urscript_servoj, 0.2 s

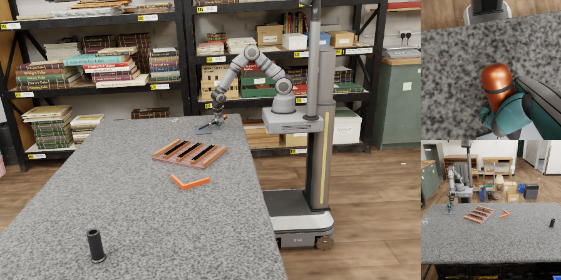R joints 14 38 15 109 -43 40 -92, 463 -98 30, 37 -70 -60, -42 45 -79, 0, tips 13 31 102, 17 37 103, 5 37 101. Torso joints 511. Base. Camera 449 2038 743, 3 -93 -36, -100 -1 -6
servoj([0.2445, 0.6578, 0.2591, 1.8951, -0.7507, 0.6912, -1.6059])
rq_move(255)
set_thumb([0.013, 0.031, 0.102])
set_index([0.017, 0.037, 0.103])
set_middle([0.005, 0.037, 0.101])
set_torso([0.511])
set_base([0.000, 0.000, 0.0000])

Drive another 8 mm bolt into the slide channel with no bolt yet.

servoj([0.2444, 0.6622, 0.2616, 1.8884, -0.7472, 0.6958, -1.6088])
set_thumb([0.017, 0.050, 0.094])
set_index([0.015, 0.023, 0.094])
set_middle([0.004, 0.036, 0.101])
